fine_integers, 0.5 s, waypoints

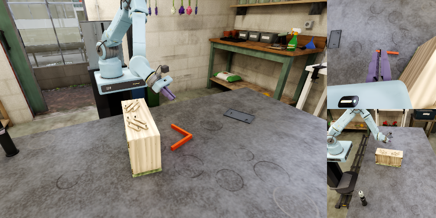R 683 150 219, 67 46 -58, 57 -82 0, 6. Base. Camera 1273 -138 521, -81 35 -48, 40 91 -2
68328,14964,21864,-24646,-7668,-12630,587,0,0,0

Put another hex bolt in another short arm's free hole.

68810,13377,24318,-22195,-13090,-9379,0,-2,1,0
